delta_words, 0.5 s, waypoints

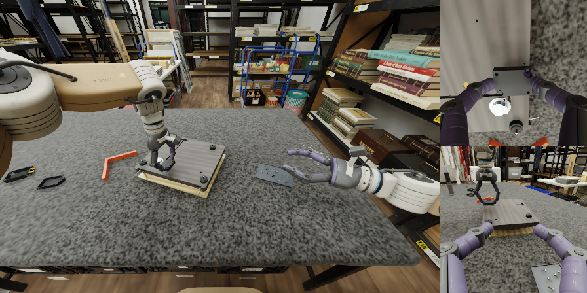R 200 294 300, -86 10 50, 50 0 86, 52, tips 0 -35 146, 0 34 146. L -201 393 387, -1 100 -1, -32 -1 -95, 43, tips 0 29 145, 0 -30 146. Base. Head 0 39. Camera 1254, 0 63 78, 100 0 0

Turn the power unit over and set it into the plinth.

R right 0 open 1i500500500 L down 8 tipaway 0 close 15t500479493i500529490 B500500500
